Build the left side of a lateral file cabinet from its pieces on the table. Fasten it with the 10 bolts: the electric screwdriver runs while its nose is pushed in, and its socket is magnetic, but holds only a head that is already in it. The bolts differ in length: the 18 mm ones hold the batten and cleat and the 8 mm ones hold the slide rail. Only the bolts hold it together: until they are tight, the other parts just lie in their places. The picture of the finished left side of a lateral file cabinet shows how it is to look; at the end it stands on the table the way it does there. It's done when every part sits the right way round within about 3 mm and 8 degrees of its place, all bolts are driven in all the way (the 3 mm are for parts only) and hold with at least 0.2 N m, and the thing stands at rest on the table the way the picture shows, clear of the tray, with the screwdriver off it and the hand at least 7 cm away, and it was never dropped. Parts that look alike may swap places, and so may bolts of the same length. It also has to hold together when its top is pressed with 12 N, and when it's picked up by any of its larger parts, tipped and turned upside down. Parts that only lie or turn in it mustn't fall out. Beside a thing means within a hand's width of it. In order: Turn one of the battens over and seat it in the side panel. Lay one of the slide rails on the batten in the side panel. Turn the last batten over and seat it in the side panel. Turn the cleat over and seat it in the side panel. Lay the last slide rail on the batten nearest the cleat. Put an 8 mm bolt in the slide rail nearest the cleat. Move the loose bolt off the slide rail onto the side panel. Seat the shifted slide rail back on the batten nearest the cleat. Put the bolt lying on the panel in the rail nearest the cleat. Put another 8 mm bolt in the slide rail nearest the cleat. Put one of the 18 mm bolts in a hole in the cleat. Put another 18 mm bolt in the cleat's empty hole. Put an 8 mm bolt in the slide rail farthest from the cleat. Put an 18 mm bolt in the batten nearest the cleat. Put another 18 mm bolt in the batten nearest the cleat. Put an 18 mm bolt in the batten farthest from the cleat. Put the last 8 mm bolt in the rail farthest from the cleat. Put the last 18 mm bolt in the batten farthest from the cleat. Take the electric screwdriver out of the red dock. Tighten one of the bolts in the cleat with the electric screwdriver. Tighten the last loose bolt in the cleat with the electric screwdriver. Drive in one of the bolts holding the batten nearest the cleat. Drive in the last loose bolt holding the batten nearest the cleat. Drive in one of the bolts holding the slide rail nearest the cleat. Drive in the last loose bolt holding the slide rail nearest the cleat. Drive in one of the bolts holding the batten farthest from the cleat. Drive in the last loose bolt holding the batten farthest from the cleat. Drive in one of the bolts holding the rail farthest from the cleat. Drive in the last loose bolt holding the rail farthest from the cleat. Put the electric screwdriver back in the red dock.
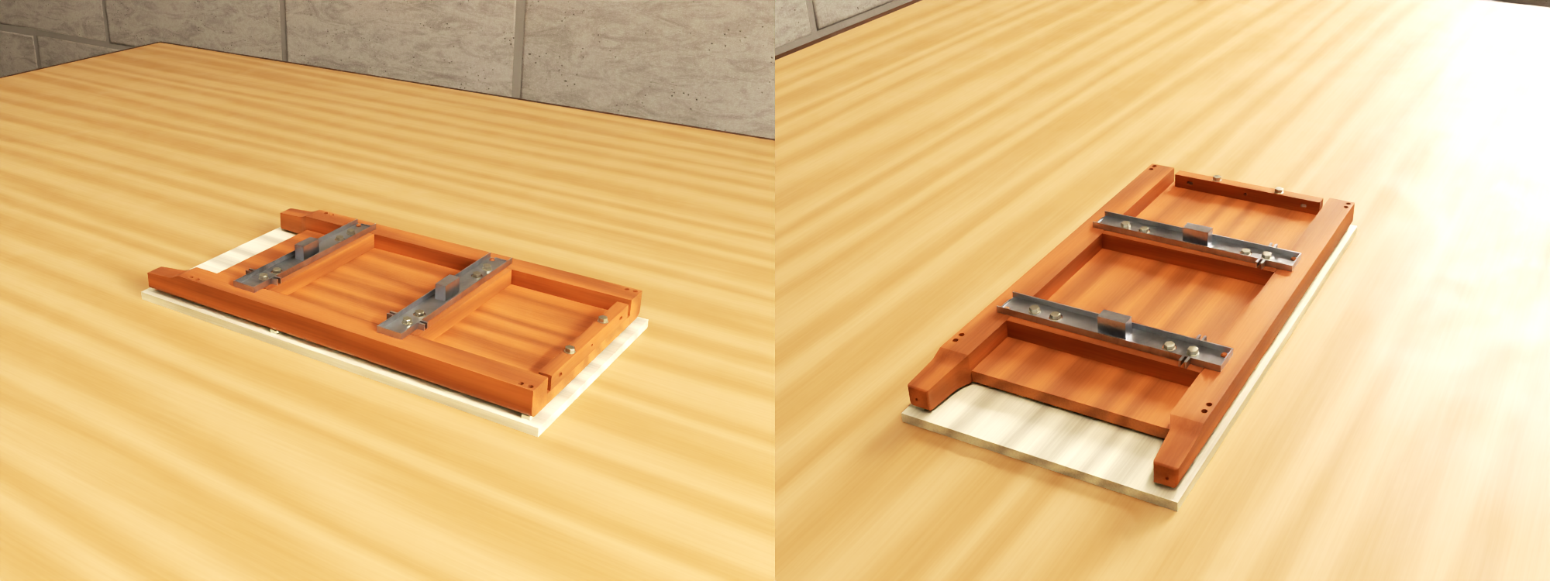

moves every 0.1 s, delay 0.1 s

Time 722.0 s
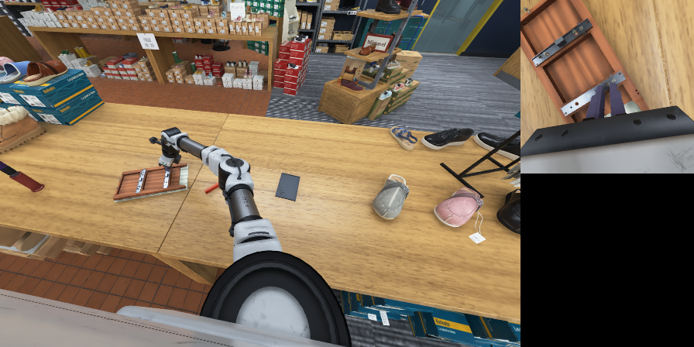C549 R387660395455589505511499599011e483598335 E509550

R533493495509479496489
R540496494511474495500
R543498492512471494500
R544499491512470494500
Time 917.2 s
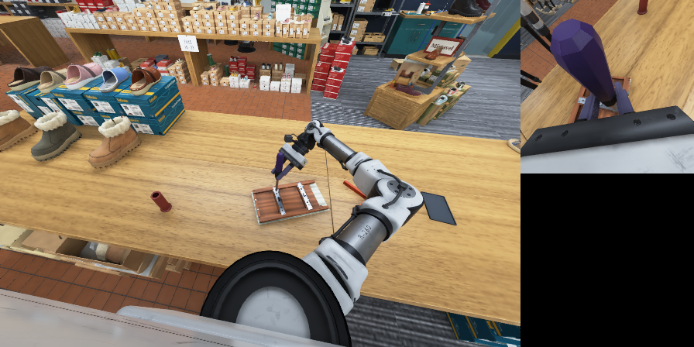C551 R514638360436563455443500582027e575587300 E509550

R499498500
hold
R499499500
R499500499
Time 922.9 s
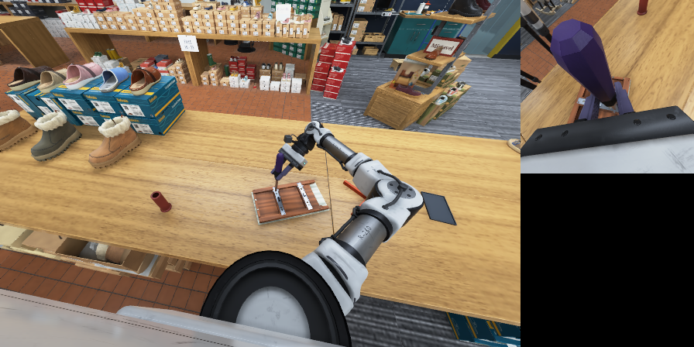C551 R514638360436562455443500582027e575587300 E509550

R500503500
hold
R500504500
hold
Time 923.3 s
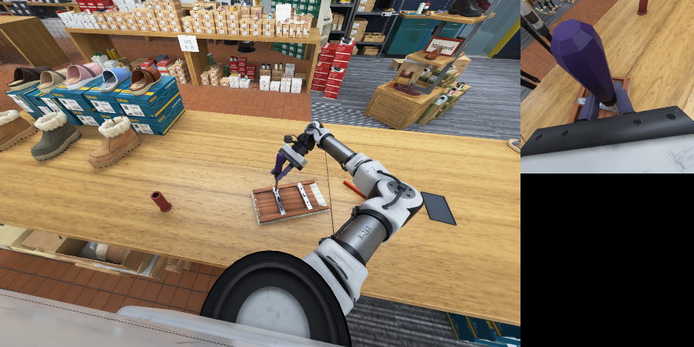C551 R514639360436562455443500582027e575588300 E509550

hold
hold
R501503500
hold
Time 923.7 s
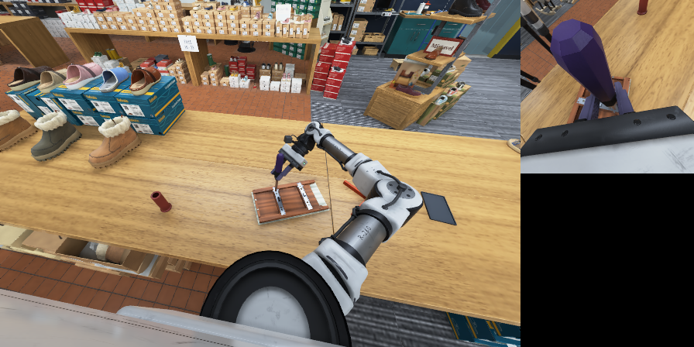C551 R514639360436562455443500582027e575588300 E509550

hold
R500503501
hold
hold
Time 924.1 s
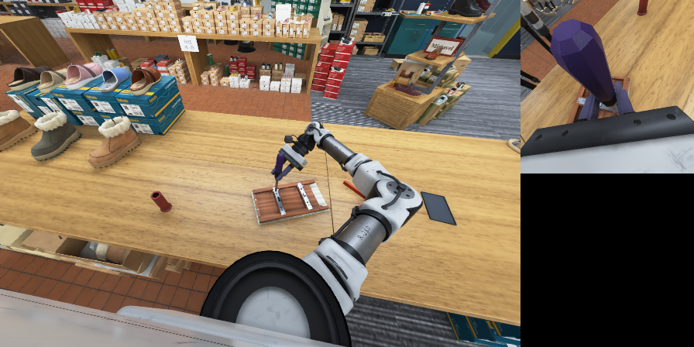C551 R514639360436562455443500582027e575588300 E509550

R500503500
hold
hold
R500503500
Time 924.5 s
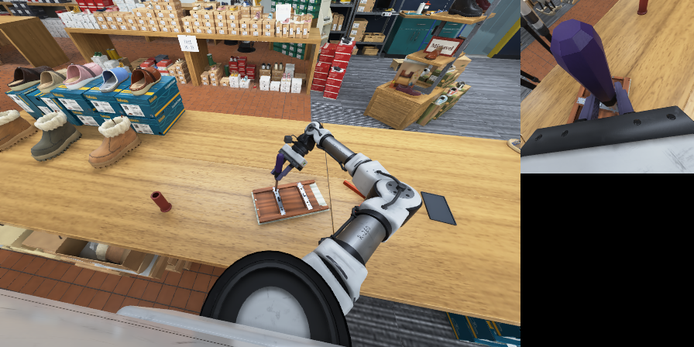C551 R514639360436562455443500582027e575588300 E509550

hold
R500503500
hold
hold
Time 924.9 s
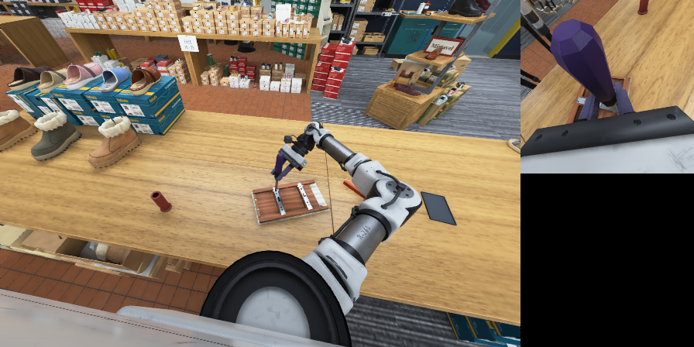C551 R514639360436562455442500582027e575588300 E509550

hold
hold
R500502500
R500500501
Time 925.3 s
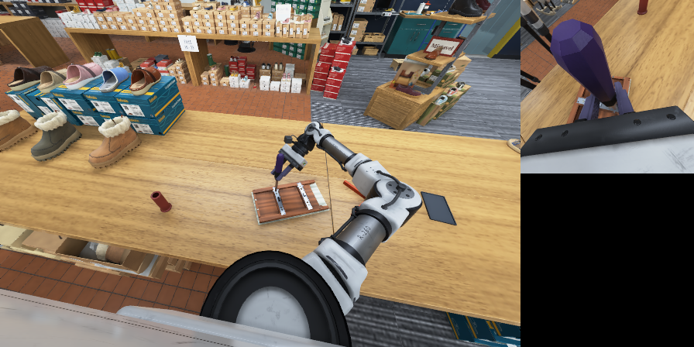C551 R514639360436562455443500582027e575588300 E509550

R500499501
R500499501
hold
hold
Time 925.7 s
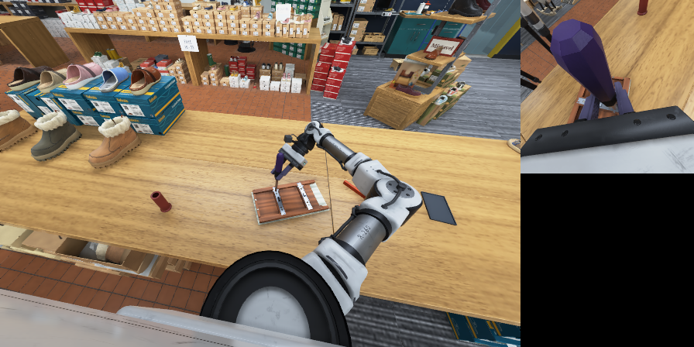C551 R514639360436562455443500582027e575588300 E509550

hold
hold
hold
hold
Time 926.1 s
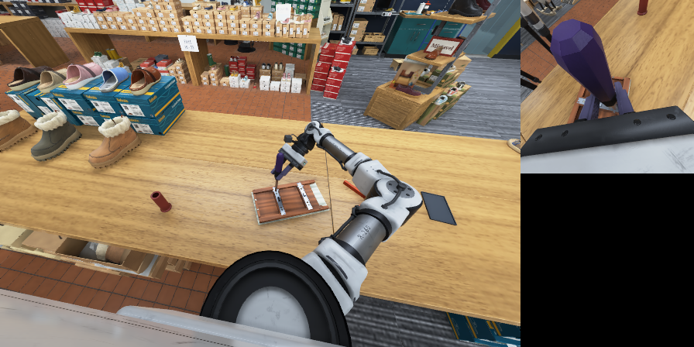C551 R514639360436562455443500582027e575588300 E509550

R501502500
R500503500
R500504500
R500504500
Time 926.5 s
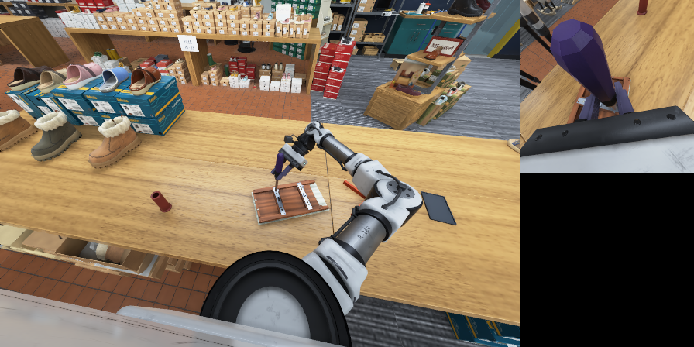C551 R514639360436562455443500582027e575588300 E509550

R501504500
hold
hold
hold
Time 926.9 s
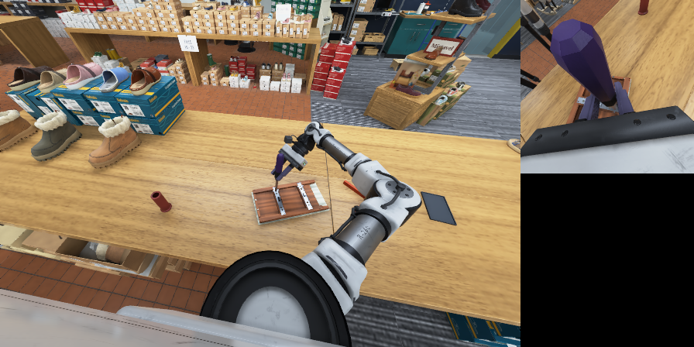C551 R514639360436562455442500582027e575588301 E509550

hold
hold
hold
hold
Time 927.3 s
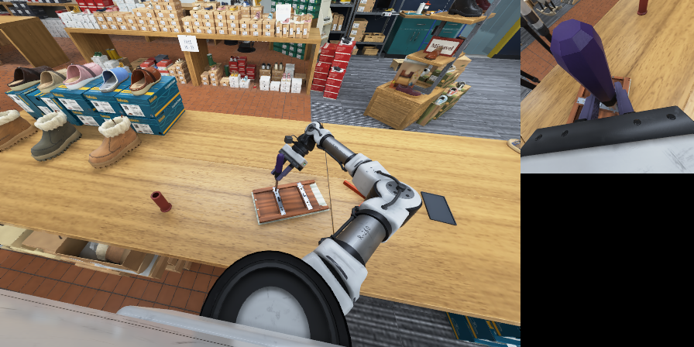C551 R514639360436562455443500582027e575588300 E509550

hold
hold
hold
hold
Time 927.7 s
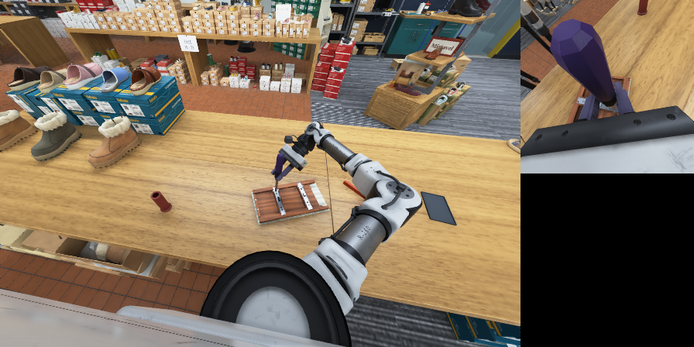C551 R514639360435562455443500582027e575588300 E509550

hold
R500501500
R500500500
R500499500
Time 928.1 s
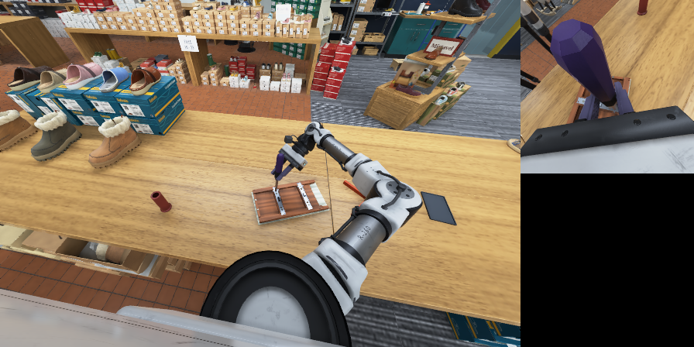C551 R514639360436562455443500582027e575588300 E509550

R500499500
hold
hold
hold
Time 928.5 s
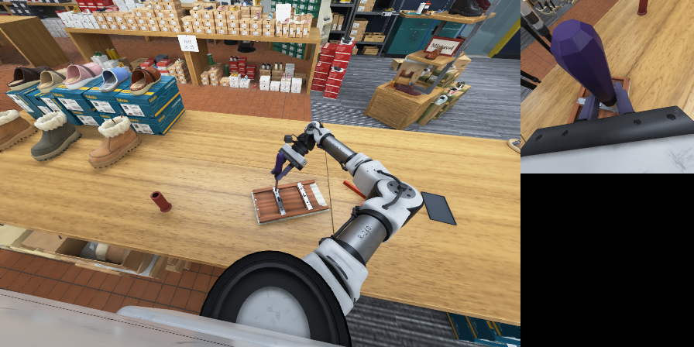C551 R514639360436562455443500582027e575588300 E509550

hold
hold
hold
hold
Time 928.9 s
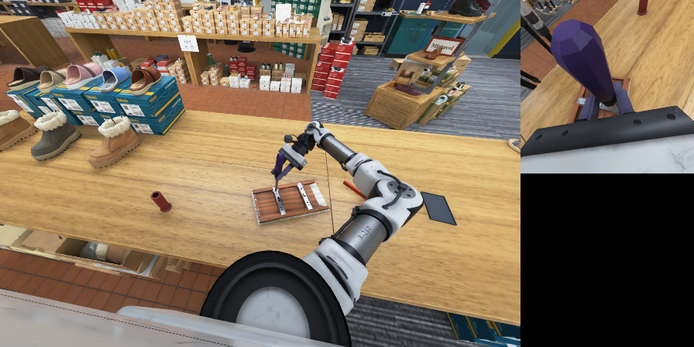C551 R514639360436562455443500582027e575588300 E509550

hold
hold
hold
hold
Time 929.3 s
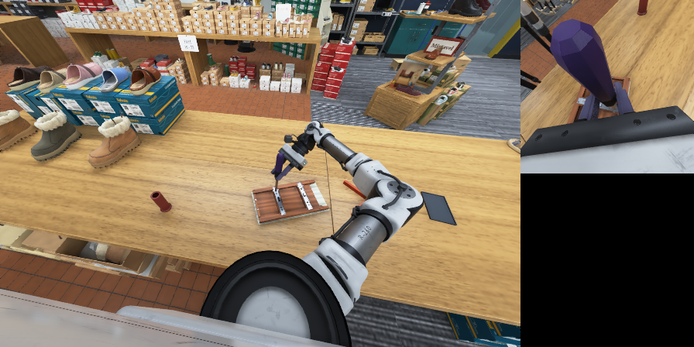C551 R514639360436562455443500582027e575588300 E509550

hold
hold
hold
hold
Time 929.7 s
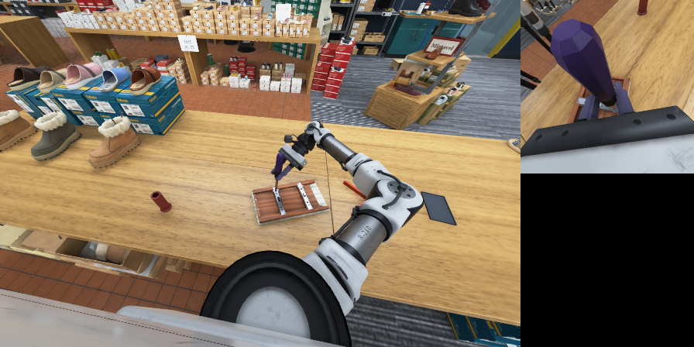C551 R514639360436562455443500582027e575588300 E509550

hold
hold
hold
hold
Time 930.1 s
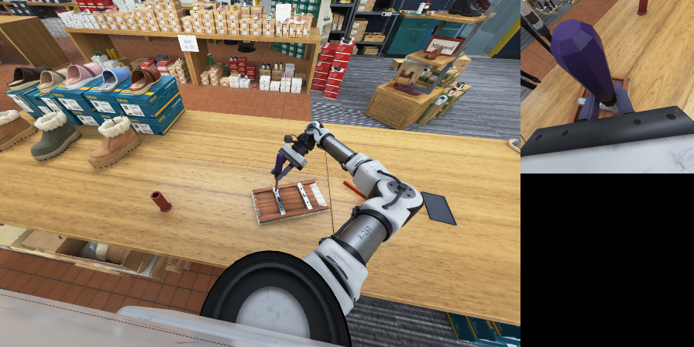C551 R514639360436562455443500582027e575588300 E509550

hold
hold
hold
hold
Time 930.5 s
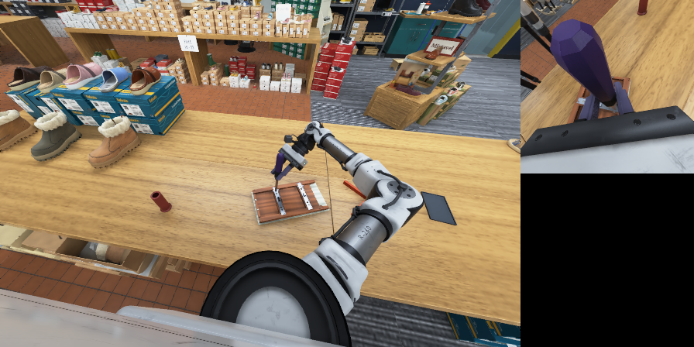C551 R514639360436562455443500582027e575588300 E509550

hold
hold
hold
hold
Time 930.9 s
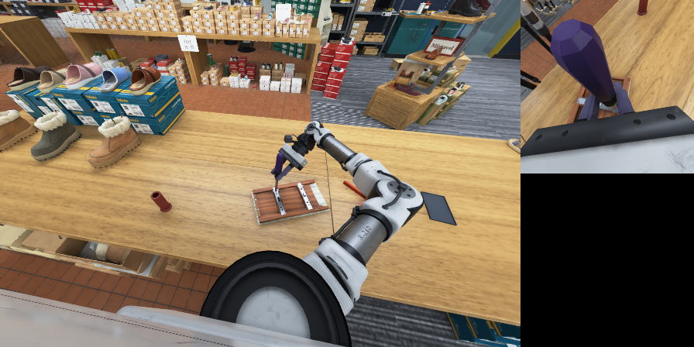C551 R514639360436562455443500582027e575588300 E509550

hold
hold
hold
hold
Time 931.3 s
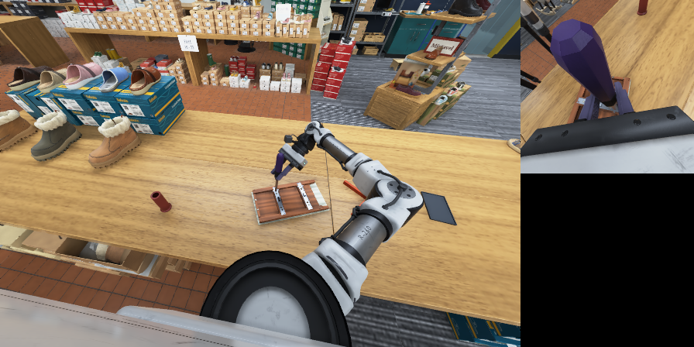C551 R514639360436562455443500582027e575588300 E509550

hold
hold
hold
hold
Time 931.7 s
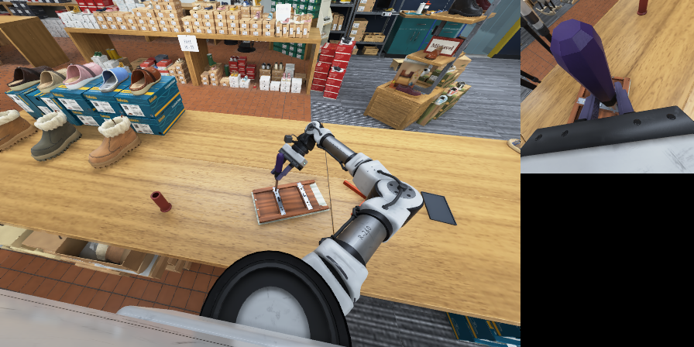C551 R514639360436562455443500582027e575588300 E509550

hold
hold
hold
hold
